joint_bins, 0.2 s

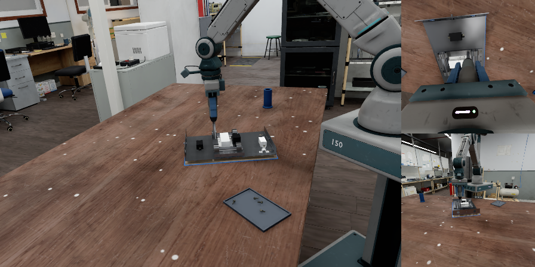R joints 64 38 4 99 -4 43 -27, 316 -463 134, -1 0 -100, -51 -86 0, 34. Torso joints 524. Base. Camera 864 394 497, -45 -80 -40, -85 52 -7

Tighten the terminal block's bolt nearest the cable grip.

128 125 128 128 128 131 128 0 128 128 128 128
